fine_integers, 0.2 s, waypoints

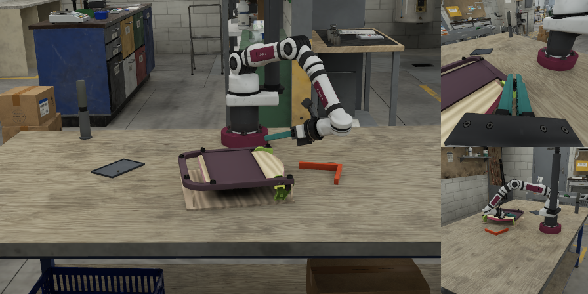R 284 85 99, -48 -83 -30, -82 54 -17, 6. Camera 2108 45 635, -95 -6 -29, -5 100 -3
28415,8455,9930,8235,-17786,8284,587

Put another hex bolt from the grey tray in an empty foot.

28415,8455,9831,8241,-17788,8284,10
